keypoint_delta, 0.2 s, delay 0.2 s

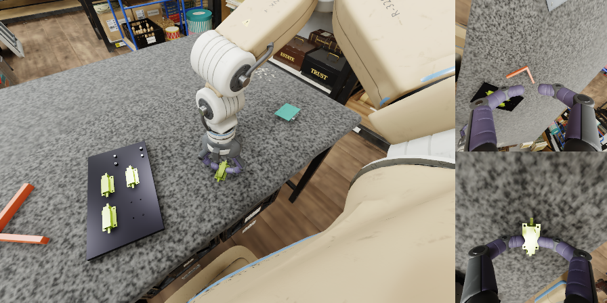R -13 449 283, 0 100 1, 95 1 -31, 18, tips 0 -18 130, 0 17 130. L -504 155 -19, -21 94 28, -89 -30 34, 20, tips 0 18 130, 0 -18 131. Base. Head -37 52. Camera 456, 0 79 61, 100 0 0

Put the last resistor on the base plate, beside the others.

R499506500496501501504501498t500500500i500500500 L500500500496499502504501499t500500500i500500500 B500500500
